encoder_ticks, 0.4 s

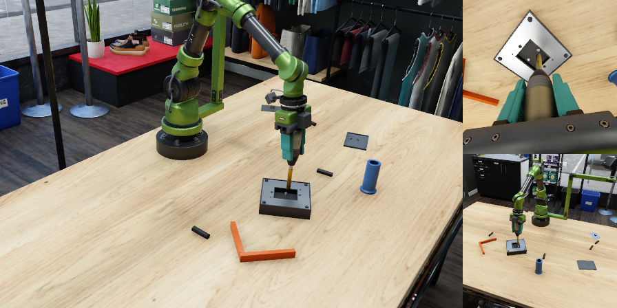R joints 2 17 -3 104 -15 60 -15, 427 -36 154, 14 -1 -99, 11 99 0, 39. Camera 931 -1023 732, -51 72 -48, 80 60 5
2074,2243,2015,3227,1875,2733,1874,39

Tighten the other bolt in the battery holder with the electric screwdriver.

2073,2238,2015,3254,1884,2705,1883,29
